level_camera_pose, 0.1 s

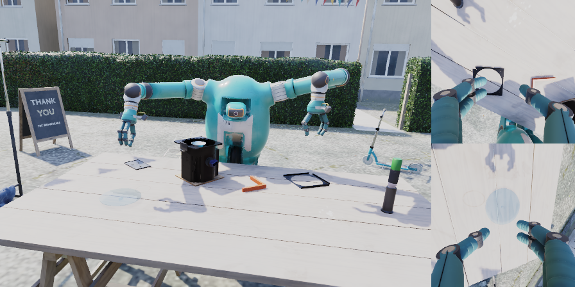R -381 352 1281, -6 94 -34, -15 -34 -93, 46, tips 0 -32 146, 12 31 147, -12 31 146. L 457 291 1333, 0 100 0, -95 0 -31, 55, tips 0 37 146, 12 -36 146, -12 -36 147. Base. Camera 587, 1 26 97, 100 -3 0
R405588570494594466485466407046t500500500i500500500m500500500 L614573583500600500405500469055t500500500i500500500m500500500 B500500500

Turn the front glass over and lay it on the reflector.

R405601570495594466485466407046 L614573583500600500405500469056
